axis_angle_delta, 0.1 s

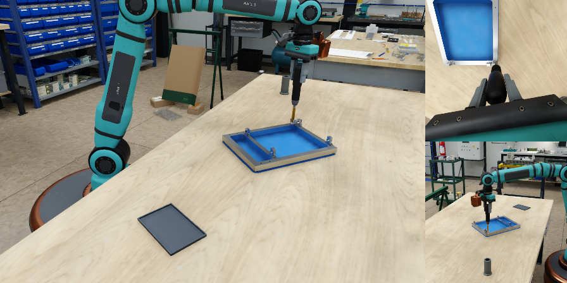R 733 252 203, -1 -1 -100, -83 56 0, 35. Base. Camera 826 -944 518, -30 85 -44, 94 33 0

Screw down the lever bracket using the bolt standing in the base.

position: 0.0 0.0 -0.4; rotation: -0.87 0.49 -0.06 0.5; gripper: 0.0
base: 0.0 0.0 0.0
